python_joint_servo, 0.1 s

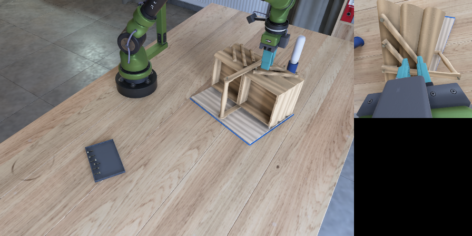R joints -21 30 -5 73 -23 91 -13, 468 149 969, 1 2 -100, 2 -100 -2, 20. Camera 708 -728 1533, -41 59 -69, 82 57 1
arm.servo_j([-0.363, 0.528, -0.094, 1.273, -0.410, 1.586, -0.223])
arm.gripper.move(0.020)

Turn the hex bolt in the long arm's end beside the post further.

arm.servo_j([-0.344, 0.492, -0.064, 1.329, -0.427, 1.571, -0.367])
